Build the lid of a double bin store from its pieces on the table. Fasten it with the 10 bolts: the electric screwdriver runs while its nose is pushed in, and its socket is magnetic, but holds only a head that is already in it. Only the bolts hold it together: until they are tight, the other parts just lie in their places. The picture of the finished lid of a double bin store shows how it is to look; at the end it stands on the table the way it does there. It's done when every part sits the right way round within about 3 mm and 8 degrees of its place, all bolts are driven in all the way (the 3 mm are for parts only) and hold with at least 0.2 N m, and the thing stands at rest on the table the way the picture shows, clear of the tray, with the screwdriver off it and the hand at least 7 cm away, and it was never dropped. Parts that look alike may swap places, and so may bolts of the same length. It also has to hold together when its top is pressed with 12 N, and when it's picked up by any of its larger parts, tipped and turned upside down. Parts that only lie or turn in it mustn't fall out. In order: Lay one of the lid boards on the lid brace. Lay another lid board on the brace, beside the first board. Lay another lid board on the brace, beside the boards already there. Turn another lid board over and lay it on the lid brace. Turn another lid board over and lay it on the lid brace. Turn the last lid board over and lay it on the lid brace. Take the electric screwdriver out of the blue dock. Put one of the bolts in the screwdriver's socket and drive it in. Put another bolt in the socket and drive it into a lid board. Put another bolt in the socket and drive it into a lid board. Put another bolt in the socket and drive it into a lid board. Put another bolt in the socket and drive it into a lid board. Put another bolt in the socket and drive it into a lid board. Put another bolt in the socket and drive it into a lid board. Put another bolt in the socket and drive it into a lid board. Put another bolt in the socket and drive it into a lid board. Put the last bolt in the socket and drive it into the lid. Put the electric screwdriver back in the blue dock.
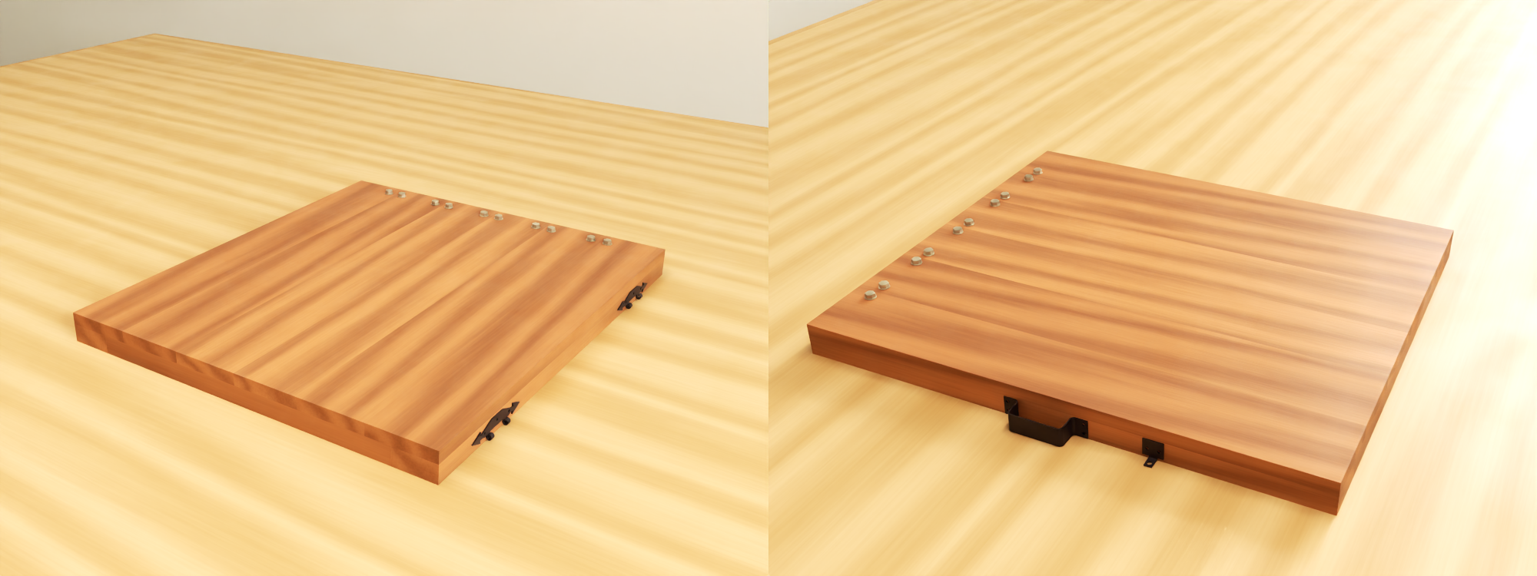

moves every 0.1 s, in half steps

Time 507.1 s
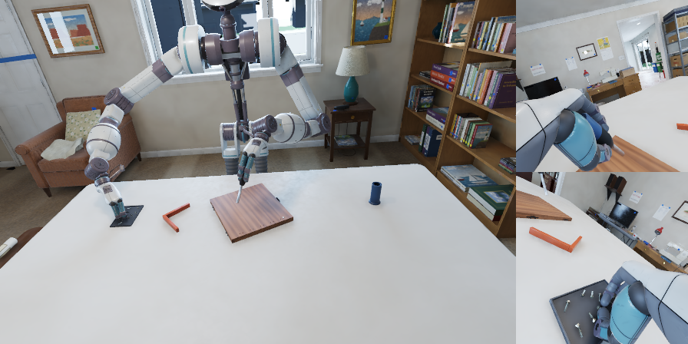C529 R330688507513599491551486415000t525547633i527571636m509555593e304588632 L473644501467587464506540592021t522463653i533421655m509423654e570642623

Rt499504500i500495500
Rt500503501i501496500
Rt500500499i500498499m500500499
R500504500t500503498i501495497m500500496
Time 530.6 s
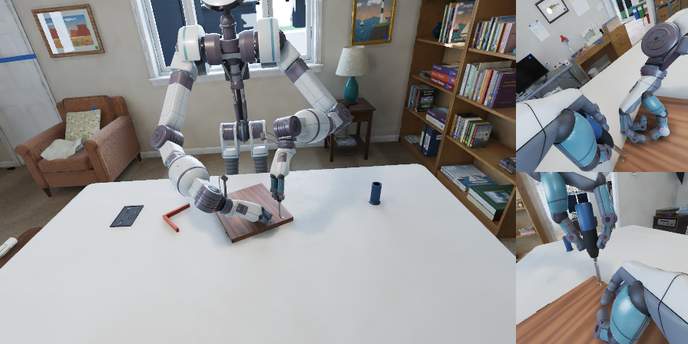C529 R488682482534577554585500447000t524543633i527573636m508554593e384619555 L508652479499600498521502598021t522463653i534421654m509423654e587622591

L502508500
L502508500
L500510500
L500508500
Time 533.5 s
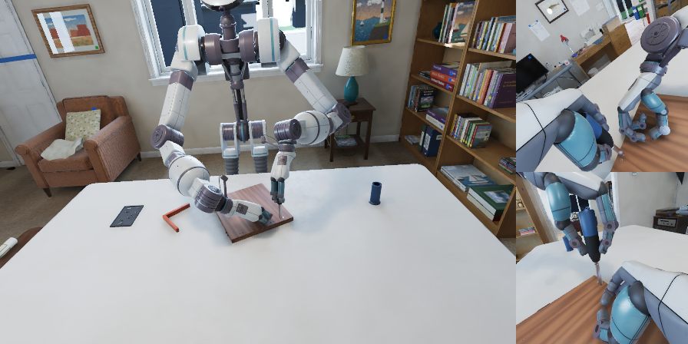C529 R488682483534577554585500447000t524543633i527573636m508554593e384619555 L508655478499600498521502598021t522463653i534421654m509423654e587623591

hold
hold
hold
L500512502
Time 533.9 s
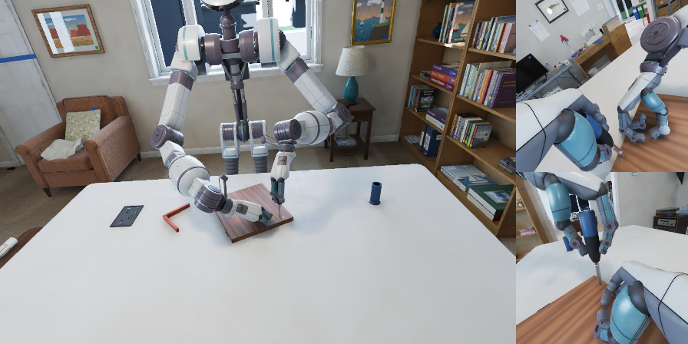C529 R488682483534577554585500447000t524543633i527573636m508554593e384619555 L508655478499600498521502598021t522463653i534421654m509423654e587623591

hold
hold
hold
hold
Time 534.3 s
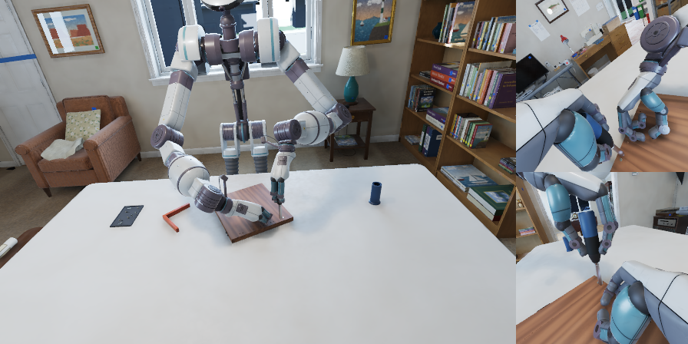C529 R488682483534577554585500447000t524543633i527573636m508554593e384619555 L508655478499600498521502598021t522463653i534421654m509423654e587623592

hold
hold
hold
hold
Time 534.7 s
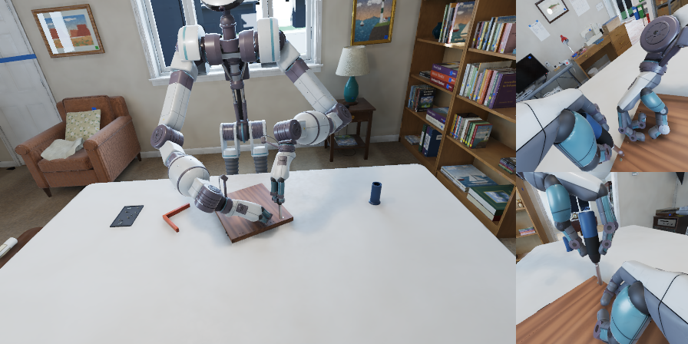C529 R488682483534577554585500447000t524543633i527573636m508554593e384619555 L508655478499600498521502598021t522463653i534421654m509423654e587623592

hold
L500512500
hold
hold
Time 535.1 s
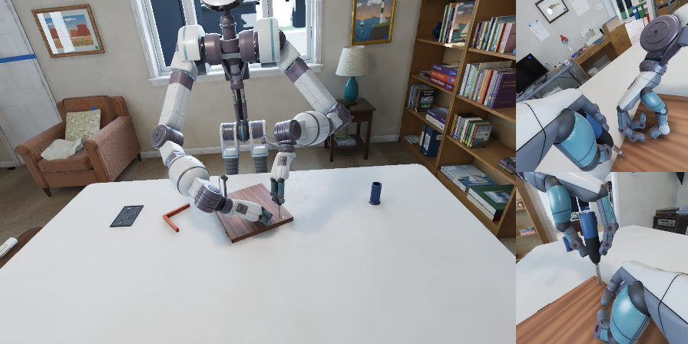C529 R488682482534577554585500447000t524543633i527573636m508554593e384619555 L508655478499600498521502598021t522463653i534421654m509423654e587623592

hold
L502512502
hold
hold
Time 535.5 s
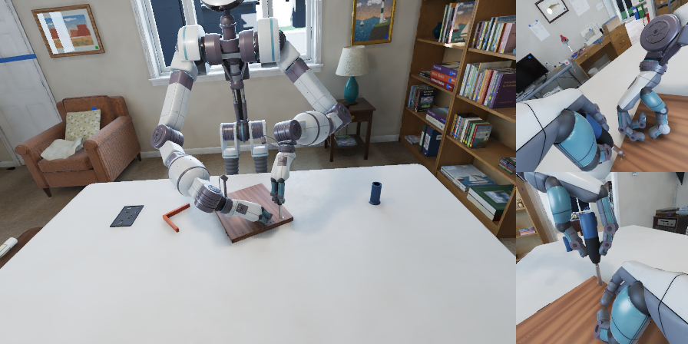C529 R488682482534577554585500447000t524543633i527573636m508554593e384619555 L508656478499600498521502598021t522463653i534421654m509423654e587623592

hold
hold
hold
L500512502
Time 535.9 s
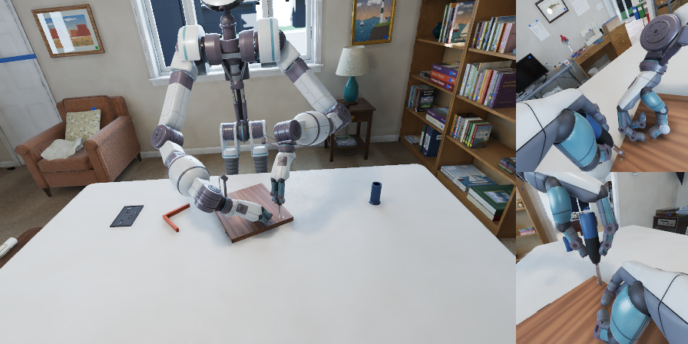C529 R488682482534577554585500447000t524543633i527573636m508554593e384619555 L508656478499600498521502598021t522463653i534421654m509423654e587623592

hold
hold
hold
hold
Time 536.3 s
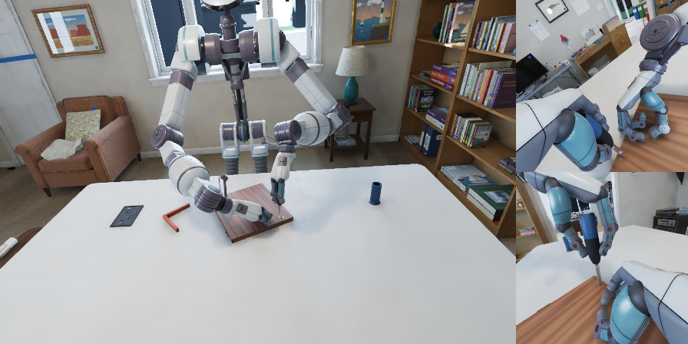C529 R488682482534577554585500447000t524543633i527573636m508554593e384619555 L508656478499600498521502598021t522463653i534421654m509423654e587623592

L500512502
hold
hold
hold
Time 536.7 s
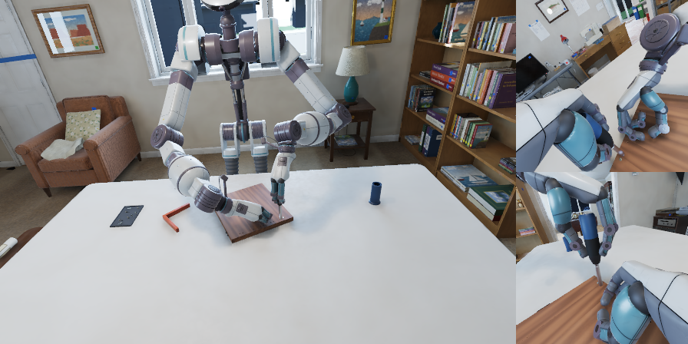C529 R488682482534577554585500447000t524543633i527573636m508554593e384619555 L508656478499600498521502598021t522463653i534421654m509423654e587623592

hold
hold
hold
L498512500t493470489i497522492m500506497
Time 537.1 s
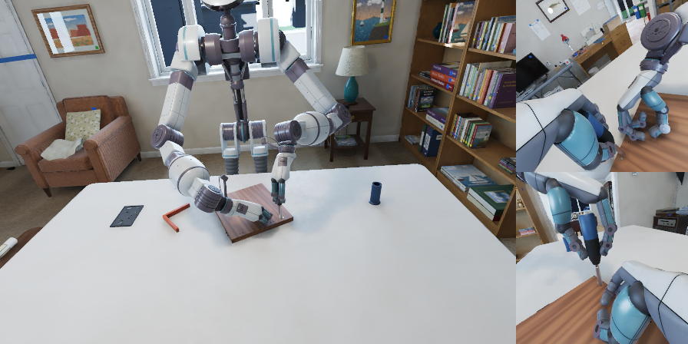C529 R488682482534577554585500447000t524543633i527573636m508554593e384619555 L508656478499600498520502598020t530463653i533419655m509427653e587623592

hold
Li497521493m500510496
hold
Lt502471490m500512495
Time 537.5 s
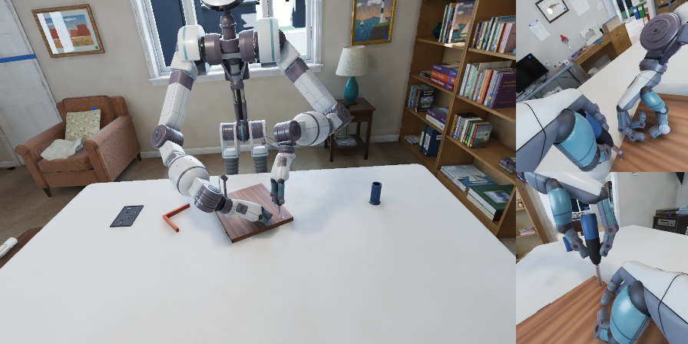C529 R488682482534577554585500447000t524543633i527573636m508554593e384619555 L508656478499600498521502598021t521463652i534420654m509423654e587623592

hold
hold
hold
R500504498 L502510502
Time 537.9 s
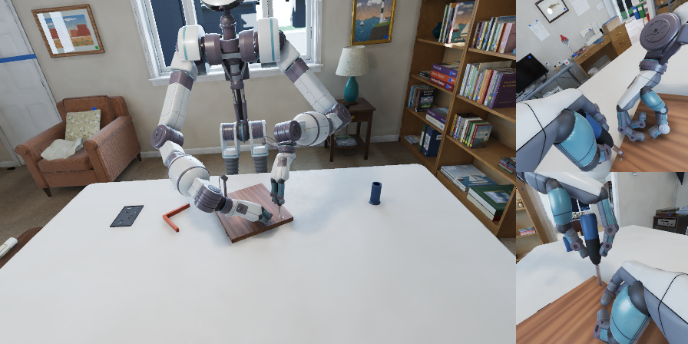C529 R488682482534577554585500447000t524543633i527573636m508554593e384619555 L508656478499600498521502598021t521463653i534420654m509423654e587623592

R500508498
R500510500 L500508502
R502508500 L500506502t502470489
R502506500 L500502502
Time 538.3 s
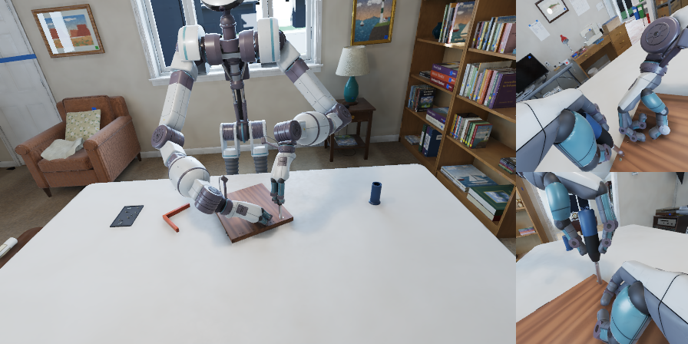C529 R488684482534577554585500447000t524543633i527573636m508554593e385619556 L508656478499600498521502598021t521463653i534421654m509423654e587623592

R500504498 L500498502
L500494502
R500502500t499500500 L500490500
L502480498t503470489
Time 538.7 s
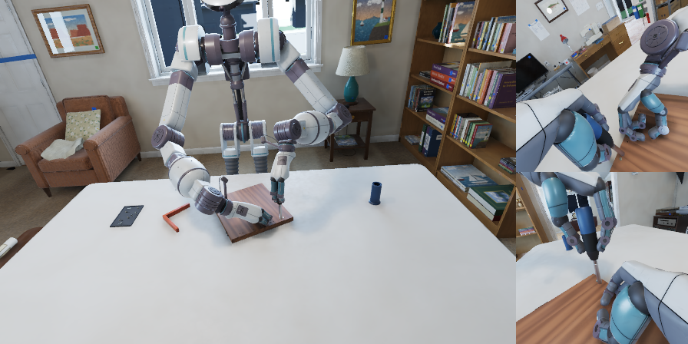C529 R488684482534577554585500447000t525543633i527573636m508554593e385619555 L508655479499600498521502598021t521463653i534421654m509423654e588623591

L500472498
R500498502 L500478502
R500494502 L500486502
R500488502 L500490500
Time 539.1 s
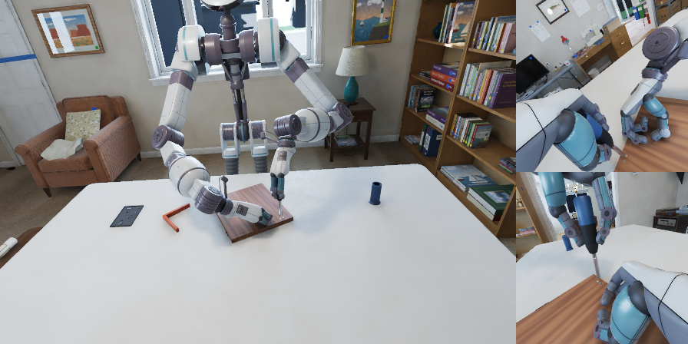C529 R488683482534577554585500447000t524543633i527573636m508554593e385619555 L508650478499600498521502598021t521463653i534421654m509423654e588621590

R500486500
R500492500
hold
hold
hold
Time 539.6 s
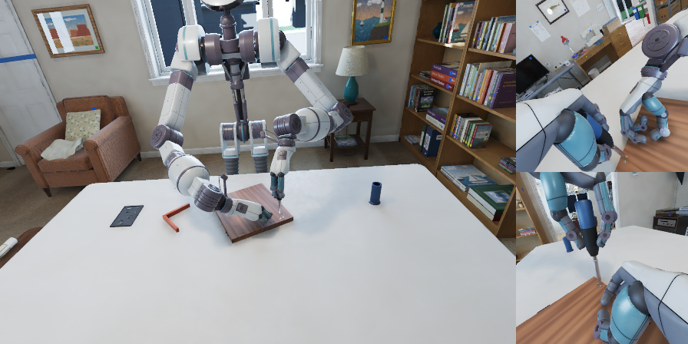C529 R488681482534577554585500447000t524543633i527573636m508554593e384618555 L508650478499600498521502598021t521463653i534421654m509423654e588621590

hold
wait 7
Lt504470489
hold
hold
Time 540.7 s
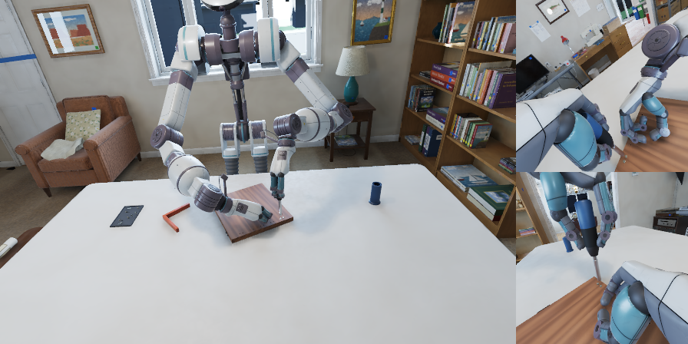C529 R488681482534577554585500447000t524543633i527573636m508554593e384618555 L508650478499600498521502598021t522463653i534421654m509423654e588621590

hold
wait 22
Lm499511496
hold
hold
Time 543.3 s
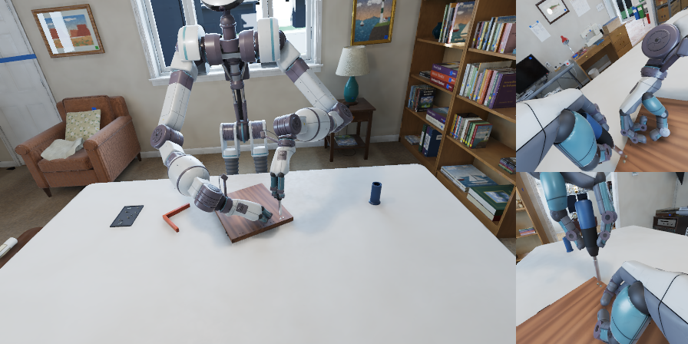C529 R488681482534577554585500447000t524543633i527573636m508554593e384618555 L508650478499600498521502598021t522463653i534420654m508424654e588621590

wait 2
Rt500501500i500499500
R496496501 L497494503
R490490502500502500500 L493490506498500502500
R477482505498508502500 L481486514495500505500t503470489
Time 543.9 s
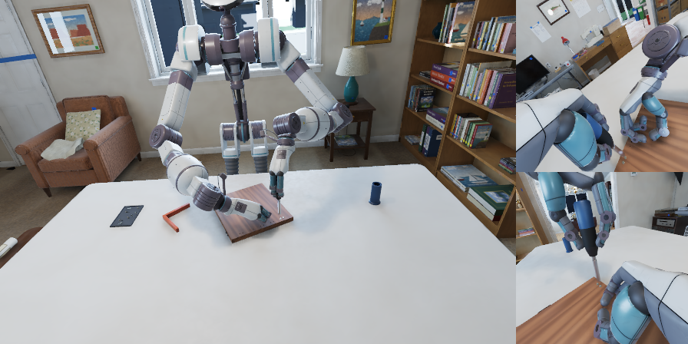C529 R486680482535577554584500446000t524544633i527572636m508554593e382618556 L507649479498600497521503598021t522463653i534420654m508424654e588622590

R463476508497512503500 L470484525491498508500
R443472510495518503500 L455480536486496513500
R427470513493526504500 L444482547481496518500
R415472516493530506500e391488556 L437488552478496523500
